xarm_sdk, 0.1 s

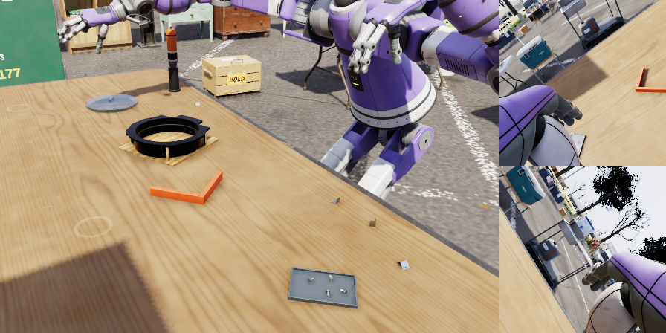R 735 -454 245, 49 -31 -81, 87 26 43, 96, tips 15 -12 123, 23 106 124, 6 106 125, -10 40 66. L 351 359 328, 0 0 -100, -100 0 0, 96, tips 15 12 123, 21 -106 124, 4 -106 125, -13 -107 122. Base. Camera 1010 962 531, -47 -76 -45, -85 52 2
right.set_servo_cartesian([735.4, -454.3, 245.3, 152.4, 23.4, 94.9])
right.set_gripper_position(850)
right.move_thumb(15.1, -12.2, 123.0)
right.move_index(23.3, 105.6, 124.3)
right.move_middle(5.9, 106.2, 125.3)
right.move_ring(-10.1, 40.2, 65.7)
left.set_servo_cartesian([351.0, 358.5, 328.1, -179.8, 0.0, -89.9])
left.set_gripper_position(850)
left.move_thumb(15.0, 12.0, 123.1)
left.move_index(21.1, -105.7, 124.2)
left.move_middle(4.0, -106.2, 125.3)
left.move_ring(-12.6, -106.9, 121.5)
base.move(0.0, 0.0, 0.0)

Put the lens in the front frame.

right.set_servo_cartesian([675.1, -540.7, 183.0, 164.7, 7.7, 73.9])
right.move_thumb(14.9, -11.9, 123.1)
right.move_index(22.6, 105.6, 124.3)
right.move_middle(5.4, 106.2, 125.3)
right.move_ring(-10.1, 40.2, 65.6)
left.set_servo_cartesian([350.9, 358.5, 328.0, -179.8, 0.1, -89.9])
base.move(0.0, -0.2, 0.0)
